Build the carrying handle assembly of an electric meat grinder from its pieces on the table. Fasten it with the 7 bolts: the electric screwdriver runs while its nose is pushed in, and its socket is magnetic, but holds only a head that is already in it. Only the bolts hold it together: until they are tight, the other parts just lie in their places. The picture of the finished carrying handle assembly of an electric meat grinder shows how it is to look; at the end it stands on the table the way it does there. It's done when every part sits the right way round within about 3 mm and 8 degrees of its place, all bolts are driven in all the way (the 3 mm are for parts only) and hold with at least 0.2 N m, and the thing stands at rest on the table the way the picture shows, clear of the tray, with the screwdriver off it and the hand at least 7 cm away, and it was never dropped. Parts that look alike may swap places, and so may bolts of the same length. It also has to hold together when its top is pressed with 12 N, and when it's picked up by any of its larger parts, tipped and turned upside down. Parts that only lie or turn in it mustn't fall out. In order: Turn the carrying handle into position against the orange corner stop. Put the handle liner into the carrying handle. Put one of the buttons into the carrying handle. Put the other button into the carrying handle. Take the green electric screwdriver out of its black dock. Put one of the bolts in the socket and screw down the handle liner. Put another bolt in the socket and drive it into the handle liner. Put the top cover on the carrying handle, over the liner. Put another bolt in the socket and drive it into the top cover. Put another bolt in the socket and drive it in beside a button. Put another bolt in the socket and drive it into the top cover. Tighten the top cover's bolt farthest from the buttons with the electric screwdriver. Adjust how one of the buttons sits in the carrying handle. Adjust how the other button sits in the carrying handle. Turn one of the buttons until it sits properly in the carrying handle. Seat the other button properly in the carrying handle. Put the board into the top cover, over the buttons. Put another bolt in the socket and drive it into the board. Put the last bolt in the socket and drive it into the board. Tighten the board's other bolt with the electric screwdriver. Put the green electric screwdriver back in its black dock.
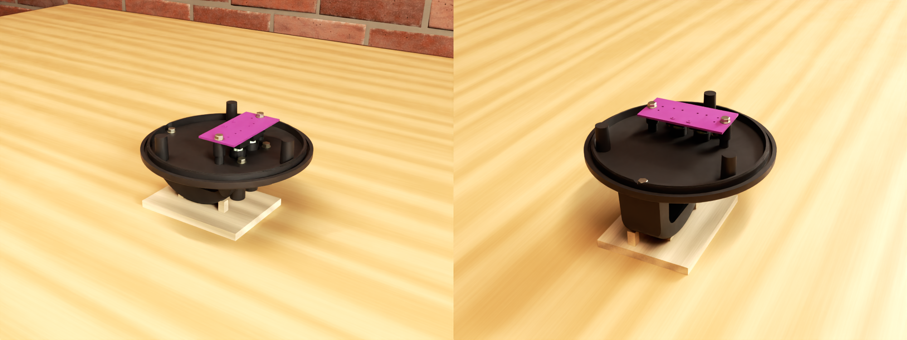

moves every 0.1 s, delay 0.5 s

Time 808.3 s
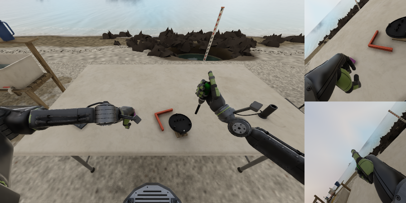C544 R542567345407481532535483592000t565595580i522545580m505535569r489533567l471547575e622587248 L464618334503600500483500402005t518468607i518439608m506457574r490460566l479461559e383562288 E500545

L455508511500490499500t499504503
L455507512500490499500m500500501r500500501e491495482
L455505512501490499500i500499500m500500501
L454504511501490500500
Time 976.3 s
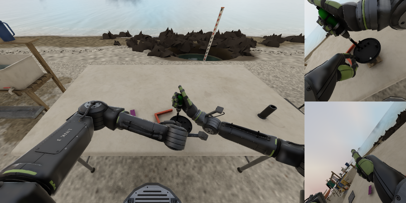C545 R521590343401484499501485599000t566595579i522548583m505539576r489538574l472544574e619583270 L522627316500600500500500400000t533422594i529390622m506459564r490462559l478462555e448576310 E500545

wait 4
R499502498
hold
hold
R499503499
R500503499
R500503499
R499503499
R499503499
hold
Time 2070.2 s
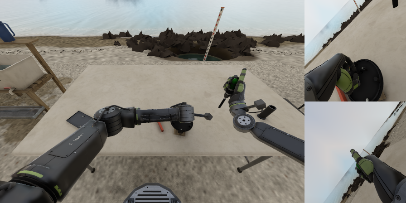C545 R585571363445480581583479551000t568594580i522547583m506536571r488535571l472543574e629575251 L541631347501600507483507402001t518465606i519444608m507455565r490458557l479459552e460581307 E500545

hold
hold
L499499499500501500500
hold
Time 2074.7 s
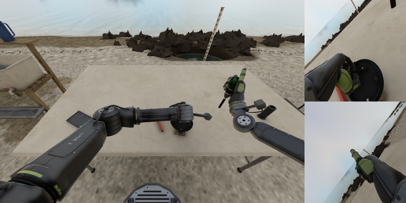C545 R585571363445480581583479551000t568594580i522547583m506536571r488535571l472543574e629575251 L541631347501600506481507402001t518466606i519444608m507455565r490458557l479459552e459581307 E500545

hold
hold
Lt501496499
hold
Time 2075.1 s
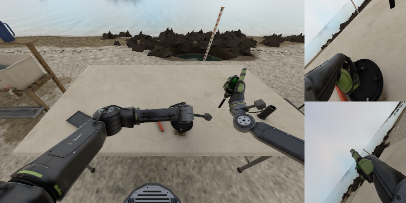C545 R585571363445480581583479551000t568594580i522547583m506536571r488535571l472543574e629575251 L541631346501600507481507402001t518466606i519444608m507455565r490458557l479459552e459581307 E500545

hold
hold
hold
hold
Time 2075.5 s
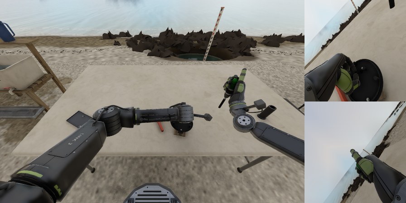C545 R585571363445480581583479551000t568594580i522547583m506536571r488535571l472543574e629575251 L541631346501600506481507402001t518466606i519444608m507455565r490458557l479459552e459581307 E500545

hold
hold
hold
hold
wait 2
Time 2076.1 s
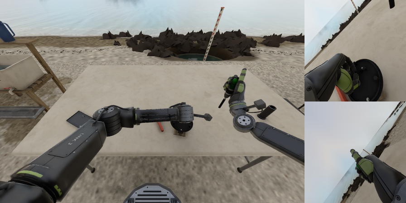C545 R585571363445480581583479551000t568594580i522547583m506536571r488535571l472543574e629575251 L541631346501600506481507402001t518465607i518444608m507455565r490458557l479459552e459581307 E500545

hold
hold
hold
hold
hold
hold
Lt500496498
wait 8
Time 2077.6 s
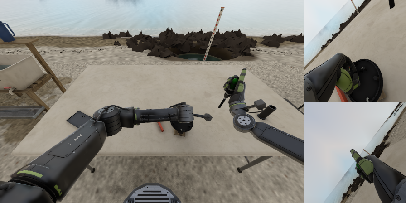C545 R585571363445480581583479551000t568594580i522547583m506536571r488535571l472543574e629575251 L541631346501600506481507402001t518465607i518444608m507455565r490458557l479459552e459581307 E500545

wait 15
L500499500
L500499501
Lt500497498
L499498500
Lt501496498
hold
hold
Lt500496498
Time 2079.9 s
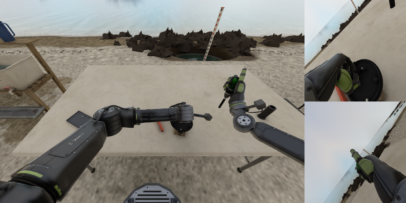C545 R585571363445480581583478551000t568594580i522547583m506536571r488535571l472543574e629575251 L542631347501600506481506402001t518466607i519444608m507455565r490458557l479459552e460581307 E500545

L499499500
hold
hold
hold
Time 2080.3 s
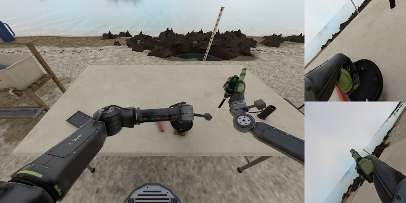C545 R585571363445480581583479551000t568594580i522547583m506536571r488535571l472543574e629575251 L542631347501600506481507402001t518466606i519444608m507455565r490458557l479459552e459581307 E500545

hold
hold
hold
hold
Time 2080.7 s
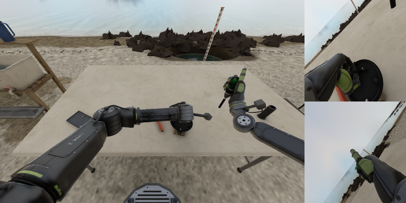C545 R585571363445480581583479551000t568594580i522547583m506536571r488535571l472543574e629575251 L542631347501600506481507402001t518466606i519444608m507455565r490458557l479459552e459581307 E500545

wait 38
L499499499500501500500
L499498499500502500500
L499498499500503499500
L499498499501503499500
L498499499500503500500
L499499499500503500500
L499499499500503500500
L499499499500504500500
L499499499500504500500
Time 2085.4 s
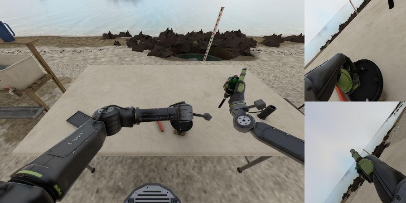C545 R585571363445480581583479551000t568594580i522547583m506536571r488535571l472543574e629575251 L542631347502600506478507403001t518466606i519444608m507455565r490458557l479459552e458581307 E500545

L499499499500503500500
hold
hold
hold
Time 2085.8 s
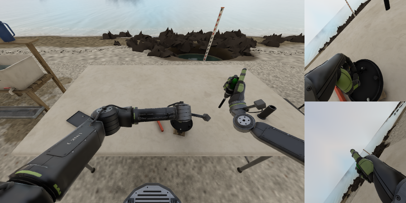C545 R585571363445480581583479551000t568594580i522547583m506536571r488535571l472543574e629575251 L542631347502600506473507404001t518466606i519444608m507455565r490458557l479459552e457581308 E500545

hold
hold
hold
hold
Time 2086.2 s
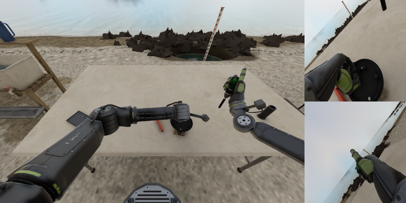C545 R585571363445480581583479551000t568594580i522547583m506536571r488535571l472543574e629575251 L542631347502600506470506405001t518466606i519444608m507455565r490458557l479459552e456581308 E500545

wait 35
L499499498
hold
L499499497
Le500497501
hold
Li501504498
hold
hold
hold
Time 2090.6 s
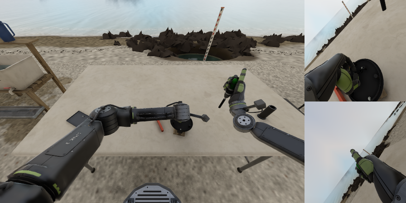C545 R585571363445480581583479551000t568594580i522547583m506536571r488535571l472543574e629575251 L542631346502600506470507405001t518466606i519444608m507455565r490458557l479459552e456580308 E500545

hold
hold
hold
hold
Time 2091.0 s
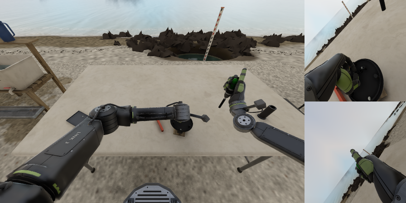C545 R585571363445480581583479551000t568594580i522547583m506536571r488535571l472543574e629575251 L541631346502600506470507405001t518466606i519444608m507455565r490458557l479459552e456580308 E500545

hold
hold
hold
hold
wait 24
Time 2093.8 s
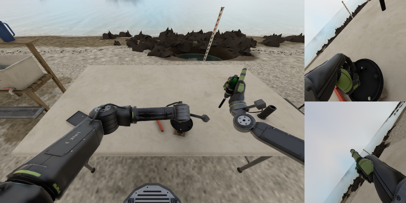C545 R585571363445480581583479551000t568594580i522547583m506536571r488535571l472543574e629575251 L541631346502600506470507405001t518466606i519444608m507455565r490458557l479459552e456580308 E500545

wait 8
L499499500
hold
hold
hold
L499499500
hold
L499498500
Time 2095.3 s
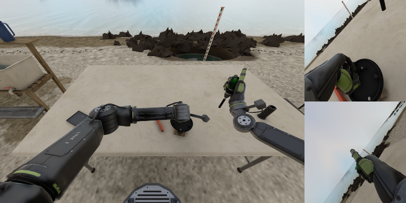C545 R585571363445480581583479551000t568594580i522547583m506536571r488535571l472543574e629575251 L541631346502600506470506405001t518466606i519444608m507455565r490458557l479459552e456580308 E500545

hold
hold
hold
hold
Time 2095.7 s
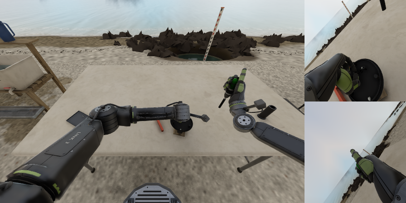C545 R585571363445480581583479551000t568594580i522547583m506536571r488535571l472543574e629575251 L541631347502600506470507405001t518466606i519444608m507455565r490458557l479459552e456580308 E500545

hold
hold
L499499499
hold
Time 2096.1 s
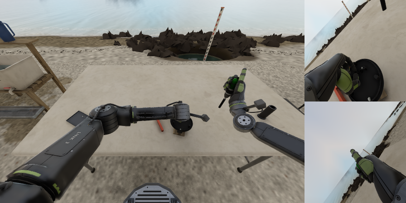C545 R585571363445480581583479551000t568594580i522547583m506536571r488535571l472543574e629575251 L541631347502600506470507405001t518466606i519444608m507455565r490458557l479459552e456580308 E500545

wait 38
L499499499500501500500
L499498499500502500500
L499498499500503500500
L499499499500503499500
L499499499500503499500
L499499500501503500500
L499499500501503500500
L499499499500503500500
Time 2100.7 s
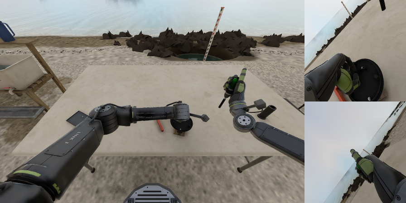C545 R585571363445480581583479551000t568594580i522547583m506536571r488535571l472543574e629575251 L541631347502600506468506406001t518466606i519444608m507455565r490458557l479459552e456580308 E500545

L499499499500503500500
L499499499500502500500
hold
hold
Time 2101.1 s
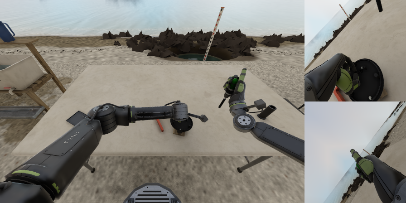C545 R585571363445480581583479551000t568594580i522547583m506536571r488535571l472543574e629575251 L542631347503600507464507407001t518466606i519444608m507455565r490458557l479459552e454580308 E500545

hold
hold
hold
hold
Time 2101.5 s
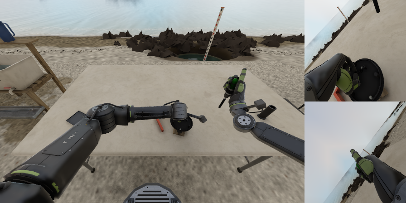C545 R585571363445480581583479551000t568594580i522547583m506536571r488535571l472543574e629575251 L542631347503600506461507408001t518466606i519444608m507455565r490458557l479459552e454580309 E500545

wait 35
L499498498
L499499497
hold
hold
hold
hold
hold
hold
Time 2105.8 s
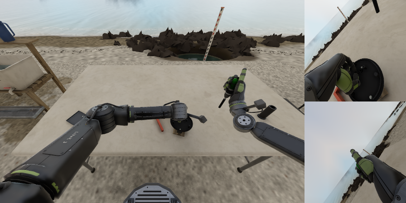C545 R585571363445480581583479551000t568594580i522547583m506536571r488535571l472543574e629575251 L541631346503600506461507408001t518465606i519444608m507455565r490458557l479459552e454580308 E500545

hold
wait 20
Lt500497499
hold
hold
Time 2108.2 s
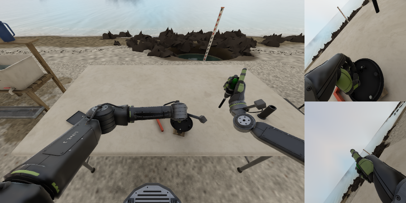C545 R585571363445480581583479551000t568594580i522547583m506536571r488535571l472543574e629575251 L542631346503600506461507408001t518465606i519444608m507455565r490458557l479459552e454580308 E500545

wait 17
L499499500
hold
hold
L499499500
hold
hold
hold
L499499500
hold
hold
hold
hold
hold
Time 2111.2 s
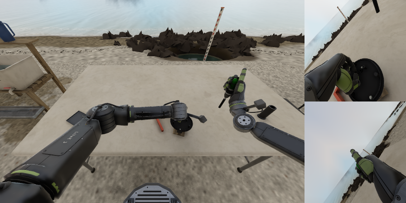C545 R585571363445480581583478551000t568594580i522547583m506536571r488535571l472543574e629575251 L542631347503600506460507408001t518466606i519444608m507455565r490458557l479459552e454580309 E500545

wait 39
L499498499
L499497498
hold
L499498497t501496498i501505497
hold
Lt500496498
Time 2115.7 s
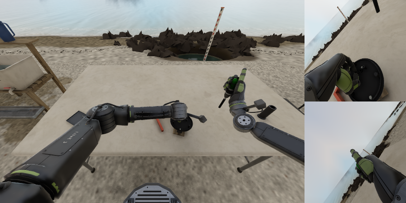C545 R585571363445480581583479551000t568594580i522547583m506536571r488535571l472543574e629575251 L542631347503600506461507408001t518466606i519444608m507455565r490458557l479459552e454580309 E500545

hold
hold
hold
hold
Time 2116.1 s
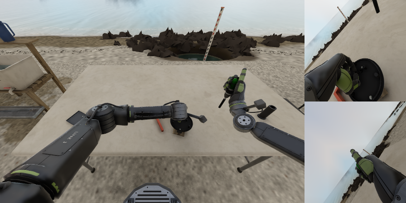C545 R585571363445480581583479551000t568594580i522547583m506536571r488535571l472543574e629575251 L541631346503600506461507408001t518466607i519444608m507455565r490458557l479459552e454580308 E500545

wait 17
Lt500495498
hold
hold
Lt500496498
hold
hold
hold
